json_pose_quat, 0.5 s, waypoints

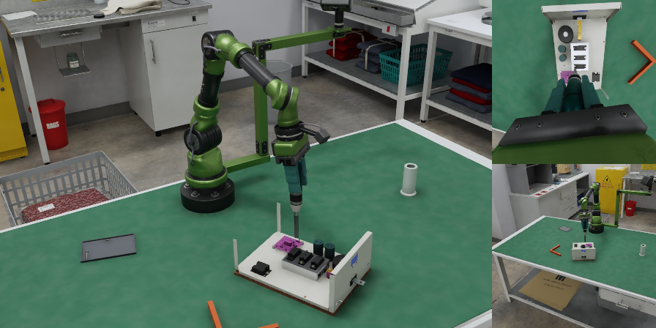R 427 63 241, 13 8 -99, 58 -82 1, 30. Camera 1417 -569 905, -79 40 -46, 47 88 -4
{"arm": {"position": [0.427, 0.063, 0.241], "rotation": [0.019, -0.950, -0.303, -0.073], "gripper": 0.030}}

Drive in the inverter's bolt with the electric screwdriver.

{"arm": {"position": [0.427, 0.064, 0.237], "rotation": [0.019, -0.950, -0.304, -0.072], "gripper": 0.021}}
